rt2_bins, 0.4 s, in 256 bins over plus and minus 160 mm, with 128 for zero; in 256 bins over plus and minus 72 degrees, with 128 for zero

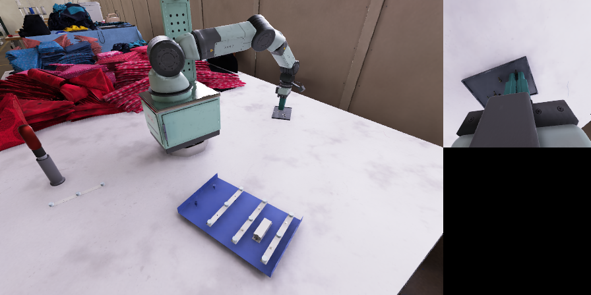R 8 590 17, -5 -3 -100, -46 89 0, 6. Camera 772 -308 553, -69 44 -58, 56 83 -3

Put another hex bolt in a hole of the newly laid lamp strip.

0 130 125 146 128 129 125 241
